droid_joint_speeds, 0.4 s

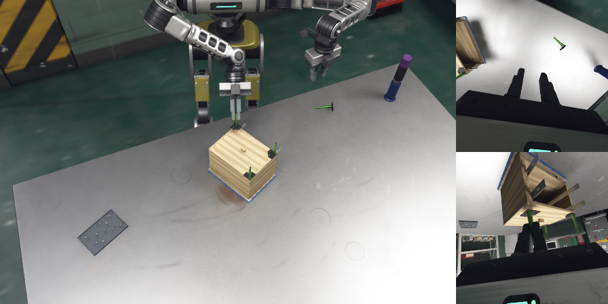R joints 117 2 -124 108 -123 66 -61, 491 22 953, 74 1 -67, -1 100 0, 8. L joints 113 65 -93 106 104 -105 68, 400 311 1057, 0 1 -100, -43 90 1, 30. Torso joints 381. Base. Camera 1468 -22 2148, -57 1 -82, 3 100 -1

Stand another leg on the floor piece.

[-0.02, -0.02, -0.01, -0.02, -0.01, 0.00, 0.00, 1.00, 0.00, 0.00, 0.00, 0.00, 0.00, 0.00, 0.00, 0.73, 0.000, 0.000, 0.000, 0.000]
